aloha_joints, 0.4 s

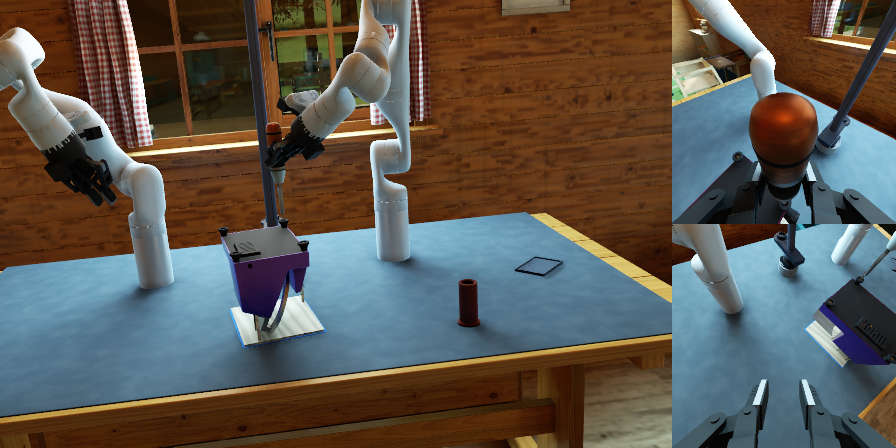R joints -48 37 -63 77 8 100 135, 420 -342 331, -34 35 -88, 54 84 12, 33. L joints 6 24 -12 94 -43 93 -53, 309 34 353, -59 -58 -56, -70 71 -1, 35. Camera 1786 22 599, -96 8 -27, 11 99 -8
[0.112, 0.421, -0.212, 1.644, -0.754, 1.619, -0.924, 0.41, -0.844, 0.650, -1.108, 1.344, 0.143, 1.752, 2.359, 0.39]

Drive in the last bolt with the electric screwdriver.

[0.113, 0.434, -0.212, 1.661, -0.752, 1.598, -0.907, 0.02, -0.843, 0.651, -1.108, 1.344, 0.143, 1.752, 2.359, 0.39]
